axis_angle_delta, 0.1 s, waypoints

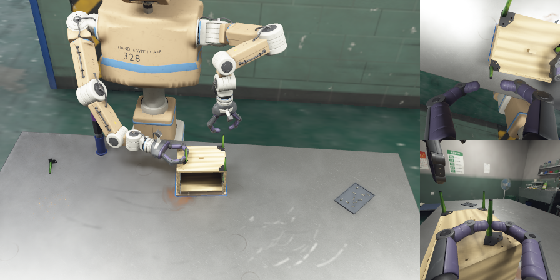R 426 193 166, 34 94 0, 94 -34 0, 3, tips 0 -11 130, 0 9 130. L 326 330 225, -1 4 -100, 34 -94 -4, 33, tips 0 25 130, 0 -25 131. Base. Camera 1726 316 1416, -75 -2 -66, -5 100 3

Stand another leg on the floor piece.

right position: 0.0 0.0 0.1; rotation: -0.64 0.76 0.15 0.5; gripper: 0.0; thumb: 0.0 0.3 -0.2; index: 0.0 -0.5 -0.2
left position: 0.0 0.0 0.0; rotation: -0.99 -0.12 -0.07 0.4; gripper: 3.3; thumb: 0.0 0.0 0.0; index: 0.0 0.0 0.0
base: 0.0 -0.1 0.0
